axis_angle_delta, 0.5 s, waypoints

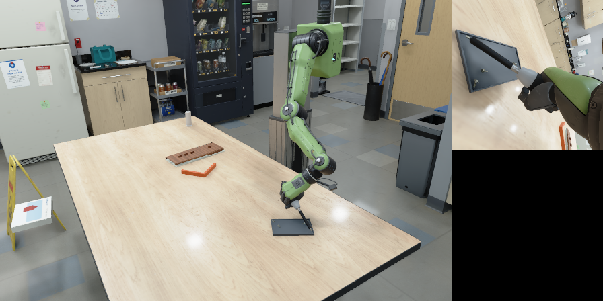R 269 -583 43, -48 16 -86, -29 -96 -1, 0, tips 35 64 102, 20 38 67, 5 37 67, -10 35 60. Base. Camera 928 -1559 778, -65 65 -40, 72 70 -4

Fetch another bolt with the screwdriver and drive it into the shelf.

position: 0.0 -0.1 0.9; rotation: -0.78 0.24 0.58 1.1; thumb: 0.0 0.1 -0.1; index: 0.1 0.6 -0.9; middle: 0.0 1.0 -0.8; ring: -0.1 1.0 -0.7
base: 0.0 0.0 0.0
